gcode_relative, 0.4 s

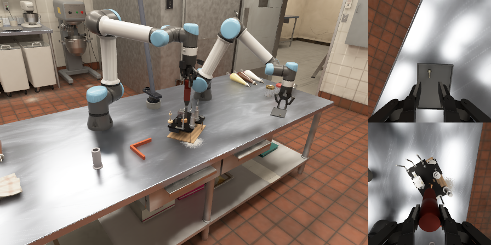R 418 -39 315, 0 -1 -100, 100 1 0, 37. L 607 659 75, -1 0 -100, -88 -48 0, 34. Camera 1461 -911 775, -68 56 -46, 62 79 4

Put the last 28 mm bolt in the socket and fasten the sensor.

T1 G91 G1 X0.1 Y0.1 Z-3.4 A0.0 B0.0 C0.0 S0.4
